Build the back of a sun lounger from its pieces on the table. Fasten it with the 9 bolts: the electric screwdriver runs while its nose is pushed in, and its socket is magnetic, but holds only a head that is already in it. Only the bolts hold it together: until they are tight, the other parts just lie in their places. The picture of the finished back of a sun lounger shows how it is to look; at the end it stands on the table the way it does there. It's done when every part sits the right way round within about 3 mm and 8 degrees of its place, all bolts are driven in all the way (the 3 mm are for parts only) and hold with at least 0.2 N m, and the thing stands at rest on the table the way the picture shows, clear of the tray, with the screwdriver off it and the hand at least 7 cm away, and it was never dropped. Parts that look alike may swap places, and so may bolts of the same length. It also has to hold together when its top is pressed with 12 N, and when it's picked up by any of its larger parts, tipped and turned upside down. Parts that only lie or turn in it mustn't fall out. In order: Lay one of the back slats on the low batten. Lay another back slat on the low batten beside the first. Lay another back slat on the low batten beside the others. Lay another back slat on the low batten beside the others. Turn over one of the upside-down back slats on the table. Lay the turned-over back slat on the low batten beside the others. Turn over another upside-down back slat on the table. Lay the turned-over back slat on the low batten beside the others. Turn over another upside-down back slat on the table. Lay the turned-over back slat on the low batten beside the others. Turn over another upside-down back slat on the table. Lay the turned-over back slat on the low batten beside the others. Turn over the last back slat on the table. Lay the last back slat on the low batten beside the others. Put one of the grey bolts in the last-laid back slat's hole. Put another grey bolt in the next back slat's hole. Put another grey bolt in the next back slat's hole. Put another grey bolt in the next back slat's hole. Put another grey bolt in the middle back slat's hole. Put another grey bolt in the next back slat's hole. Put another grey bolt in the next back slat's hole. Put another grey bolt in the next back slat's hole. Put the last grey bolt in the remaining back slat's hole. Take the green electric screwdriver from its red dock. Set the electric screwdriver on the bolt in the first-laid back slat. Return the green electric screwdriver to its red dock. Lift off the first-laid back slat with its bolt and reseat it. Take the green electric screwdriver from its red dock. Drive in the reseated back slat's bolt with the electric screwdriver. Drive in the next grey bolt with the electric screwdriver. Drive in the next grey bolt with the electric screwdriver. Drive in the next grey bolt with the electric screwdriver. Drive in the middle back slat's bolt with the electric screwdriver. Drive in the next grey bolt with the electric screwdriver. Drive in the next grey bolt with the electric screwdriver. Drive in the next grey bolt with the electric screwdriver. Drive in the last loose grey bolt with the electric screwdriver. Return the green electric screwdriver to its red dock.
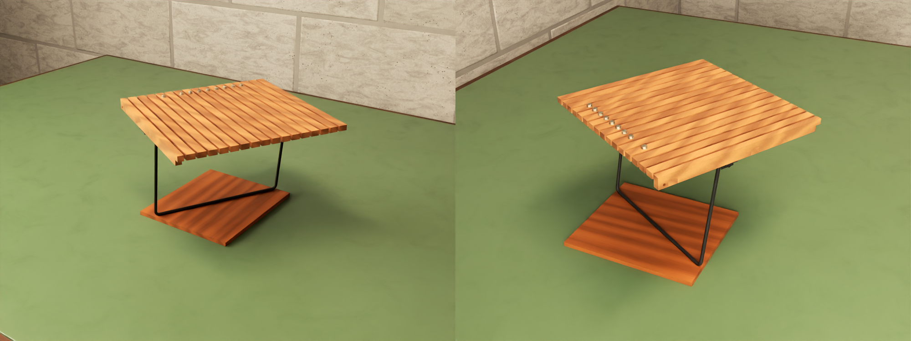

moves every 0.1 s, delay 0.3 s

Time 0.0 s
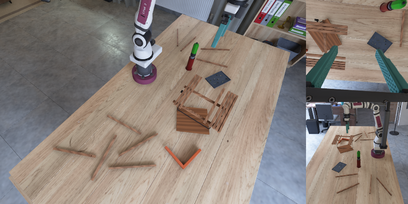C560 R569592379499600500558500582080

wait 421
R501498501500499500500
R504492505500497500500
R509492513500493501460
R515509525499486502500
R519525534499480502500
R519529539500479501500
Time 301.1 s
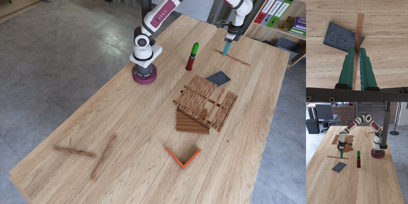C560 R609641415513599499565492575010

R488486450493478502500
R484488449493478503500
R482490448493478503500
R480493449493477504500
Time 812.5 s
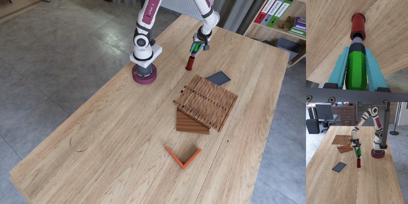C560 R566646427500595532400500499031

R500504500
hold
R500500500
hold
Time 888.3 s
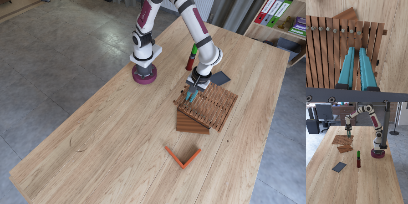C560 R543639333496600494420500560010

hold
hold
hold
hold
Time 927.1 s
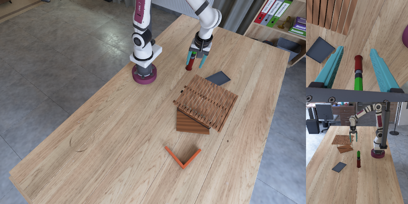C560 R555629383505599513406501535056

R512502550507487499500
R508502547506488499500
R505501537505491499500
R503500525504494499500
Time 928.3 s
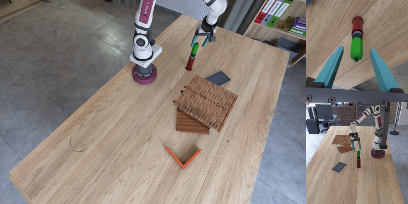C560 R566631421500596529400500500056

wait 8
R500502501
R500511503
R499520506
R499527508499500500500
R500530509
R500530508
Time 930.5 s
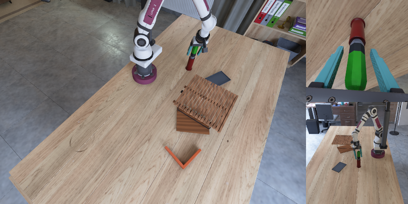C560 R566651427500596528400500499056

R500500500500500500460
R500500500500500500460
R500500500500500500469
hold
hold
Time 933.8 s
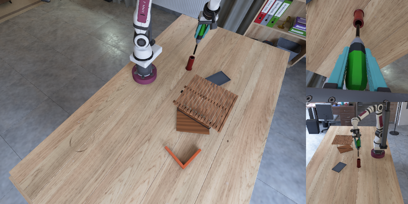C560 R566617424503596527400501507030

R497485448498536499500
R498488448498536500500
R498491446499535501500
R497494445500534501500
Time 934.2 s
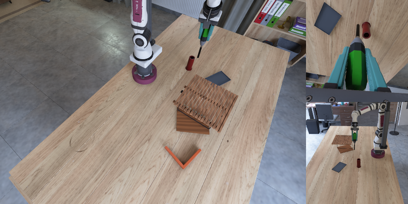C560 R566608404519596520415505553031

R495496445500534501500
R492497445500534501500
R489497445500533500500
R485496446500533500500
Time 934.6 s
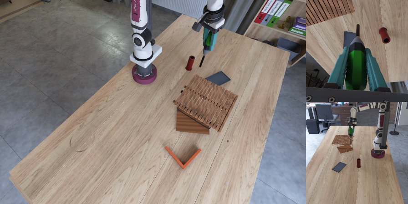C560 R564604381526596509453505588031

R481496449500533500500
R478497452500532500500
R475498453500531499500
R473498453500531499500
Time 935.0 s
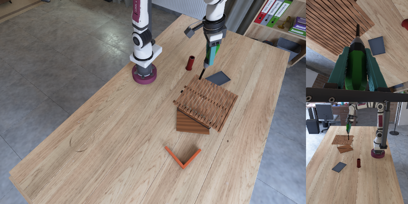C560 R560603357526596497501502600031

R471498455500530499500
R472499461499527499500
R479505473499519500500
R487509484500511500500
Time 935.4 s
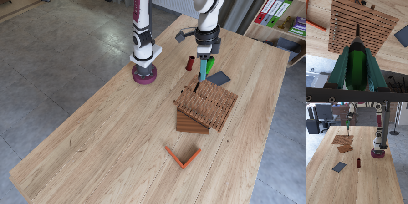C560 R549602337524596487547500588031

R494507492
R498503498
hold
hold
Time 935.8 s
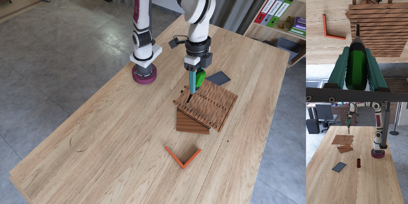C560 R540604324520596481570500571031

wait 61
R499501501
R498504501
R497505501
R497505501
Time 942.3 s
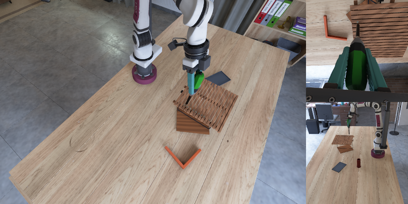C560 R539605324520596480571500571031

R498503501
R499502500
R499501500
hold
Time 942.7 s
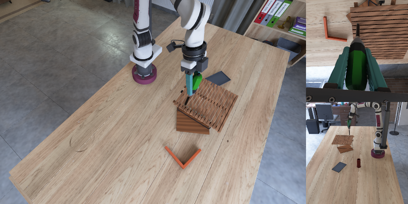C560 R538607324520596480571500571031

R500499500
hold
hold
hold
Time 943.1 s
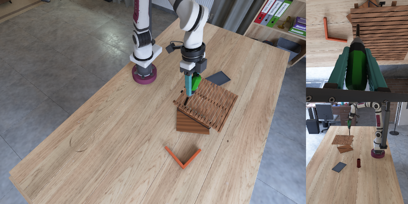C560 R538608324520596480571500571031

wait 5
R500500500
R500502499
R500502499
R500501500
hold
hold
hold
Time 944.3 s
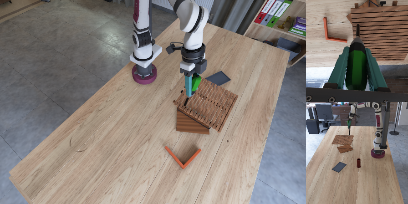C560 R538608324520596480571500571031

hold
hold
hold
hold
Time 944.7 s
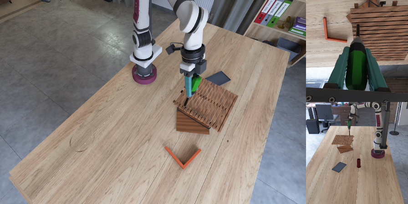C560 R538609324520596480571500571031

hold
hold
hold
hold
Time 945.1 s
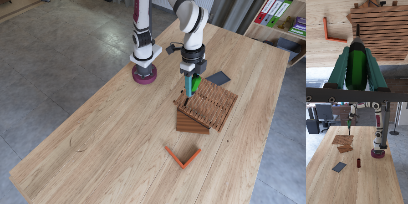C560 R538609324520596480571500571031

hold
hold
R500499499
R500500499
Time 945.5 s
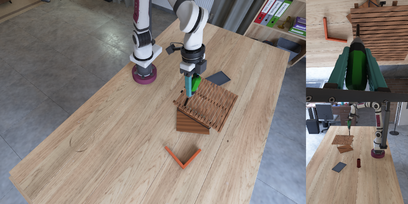C560 R538609324520596480571500571031

R500501500
R500502500
R500502500
R500503500
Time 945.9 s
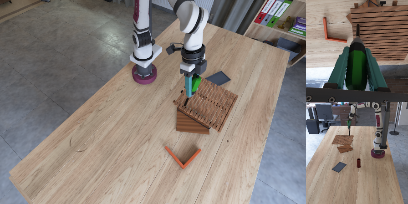C560 R538609324520596481571499571031

R500504500
hold
R500504499
hold
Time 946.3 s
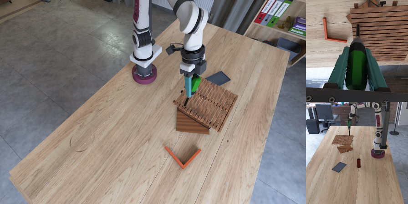C560 R538609324520596480571500571031

hold
hold
hold
R500504499
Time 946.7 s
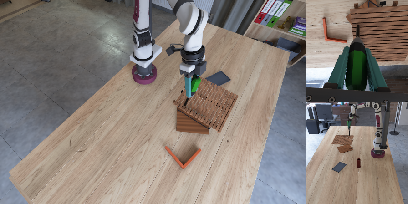C560 R538610324520596481571499571031

hold
hold
R499503500
hold
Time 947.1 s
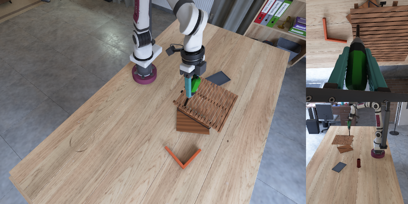C560 R538610324520596481571499571031

hold
R500504499
hold
hold
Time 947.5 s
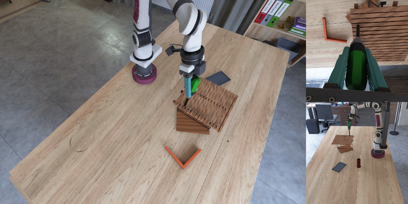C560 R538610324521596481571499571031

hold
hold
R500503500
hold
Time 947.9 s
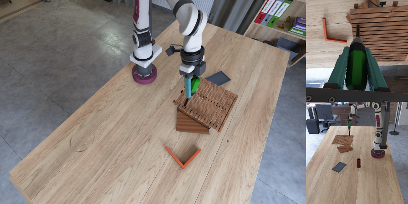C560 R538610324520596481571499571031

hold
hold
R500504500
hold
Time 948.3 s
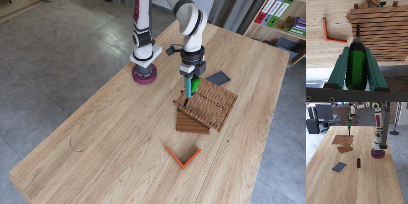C560 R538610324520596481571499571031

R500503499
hold
hold
hold
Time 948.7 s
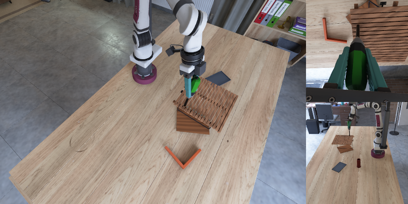C560 R538610324520596481571499571031

R500504499
hold
hold
hold
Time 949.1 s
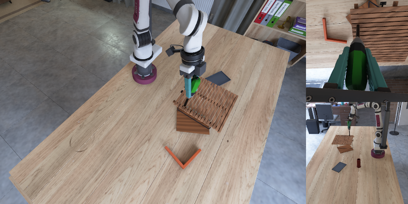C560 R538610324520596481571499571031

R500503500
hold
hold
hold
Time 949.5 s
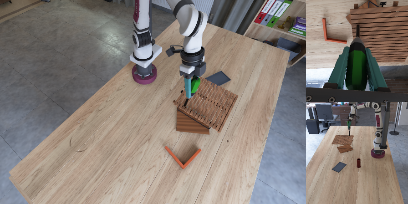C560 R538611324520596481571499571031

R500504499
hold
hold
hold
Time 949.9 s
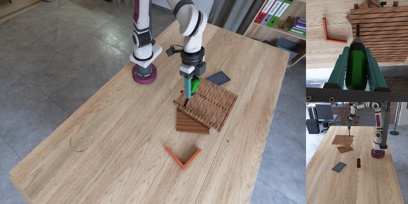C560 R538611324520596481571499571031

hold
hold
hold
hold
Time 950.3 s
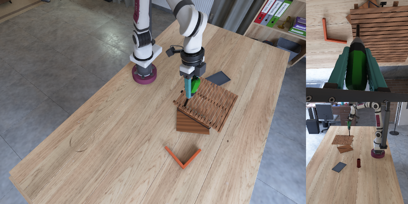C560 R538611324520596481571499571031

hold
hold
hold
hold
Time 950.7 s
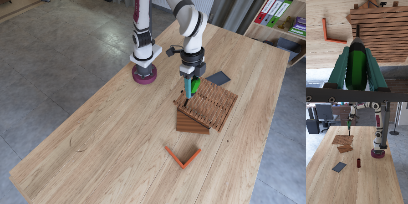C560 R538611324520596481571499571031

hold
hold
hold
hold
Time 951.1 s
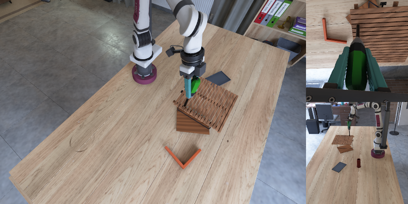C560 R538611324520596481571499571031

hold
hold
R500502499
R500499499
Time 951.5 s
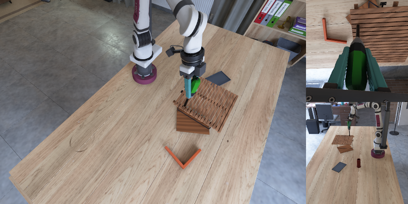C560 R538611324520596481571499571031

R498498498501500498500
R495499495503500495500
R493501492506500493500
R491501490509501491500
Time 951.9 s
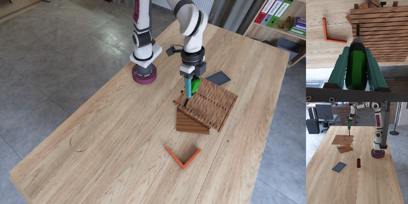C560 R538610324520596481571499571031

R489502488510501490500
R489502488510501490500
R489503488509501490500
R490503489508500490500
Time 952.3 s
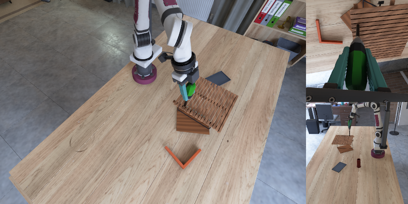C560 R535611320532594494569481569031

R492502491507500491500
R494500494505501494500
R497496497
R501492501498500502500
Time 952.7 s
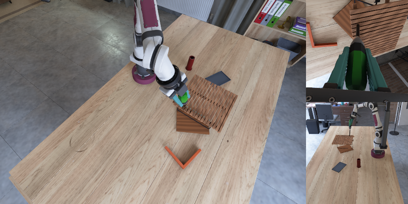C560 R530612315546588507565460565031

R506489504495500506500
R511488506492500508500
R514489508490500510500
R516490509489500511500
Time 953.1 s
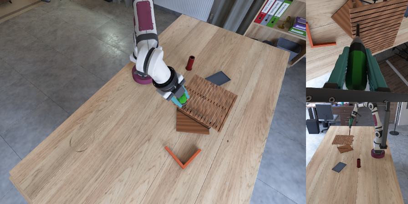C560 R529610315547588507565460564031

R517492508489500511500
R515494508490500510500
R513495507491500508500
R509497505494499506500
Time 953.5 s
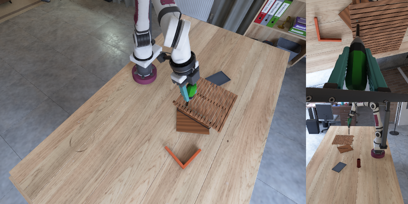C560 R536606318532594493570481569031

R506499504496499504500
R504499503
R502498501499500500500
hold
